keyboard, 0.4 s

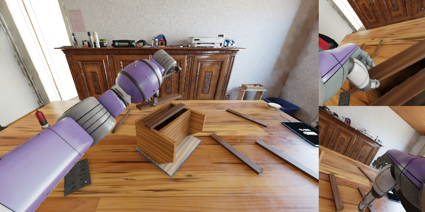R 452 237 243, 1 85 53, 22 -52 83, 96, tips 15 -12 123, 21 106 124, 4 106 125, -13 107 122. L -41 265 543, 3 100 3, 68 0 -74, 30, tips 15 -24 124, 23 -69 126, 6 -69 125, -10 -44 55. Base. Head 15 28. Camera 539, 0 47 89, 100 0 0

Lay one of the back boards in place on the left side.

L> a9 f43 w3 i3 l3 x14
